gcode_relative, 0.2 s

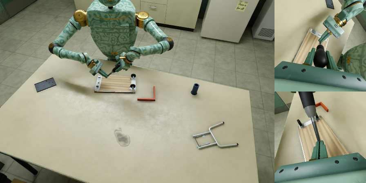R 474 -22 851, 19 74 -65, 97 -26 -1, 2. L 499 72 960, -16 -61 -77, -94 -15 31, 34. Base. Camera 1477 246 1854, -65 -2 -76, -4 100 1

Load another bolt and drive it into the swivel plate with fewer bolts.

T1 G91 G1 X0.0 Y0.0 Z0.0 A0.0 B0.0 C0.0 S3.5
T2 G91 G1 X-0.4 Y-1.3 Z-1.6 A0.2 B0.0 C0.0 S24.2
